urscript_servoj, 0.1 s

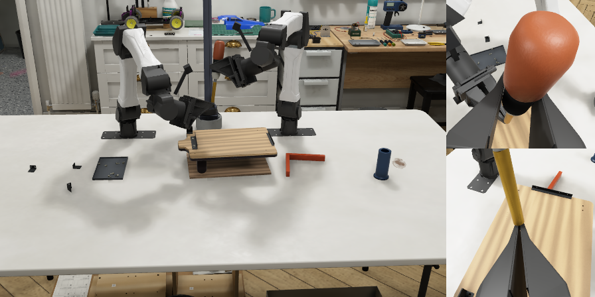R joints 24 13 102 57 24 85, 294 -4 210, -33 85 -40, 88 44 21, 2. L joints 26 -4 94 66 28 98, 254 14 325, -22 -88 -42, -88 36 -30, 29. Camera 1876 -40 835, -90 5 -44, 5 100 0
servoj([0.4251, 0.2207, 1.7869, 1.0021, 0.4187, 1.4840]) # right
rq_move(247) # right
servoj([0.4559, -0.0636, 1.6402, 1.1461, 0.4803, 1.7032]) # left
rq_move(155) # left

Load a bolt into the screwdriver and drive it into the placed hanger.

servoj([0.4249, 0.2207, 1.7869, 1.0022, 0.4278, 1.4839]) # right
rq_move(255) # right
servoj([0.4558, -0.0669, 1.6402, 1.1453, 0.4781, 1.7031]) # left
rq_move(189) # left
